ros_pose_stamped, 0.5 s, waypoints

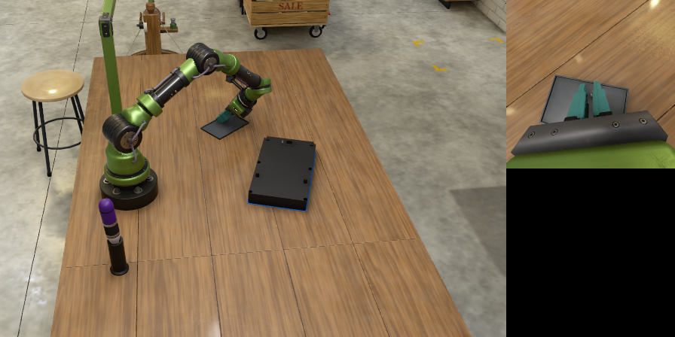R 315 355 781, -57 34 -74, 50 86 1, 14. Camera 143 -1389 1902, 13 78 -61, 99 -14 3
pose: {position: {x: 0.3147, y: 0.3552, z: 0.7813}, orientation: {x: -0.242, y: -0.902, z: -0.096, w: 0.344}}
gripper: {position: 0.0141}

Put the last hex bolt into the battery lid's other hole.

pose: {position: {x: 0.3142, y: 0.3547, z: 0.7813}, orientation: {x: -0.239, y: -0.903, z: -0.094, w: 0.344}}
gripper: {position: 0.0001}
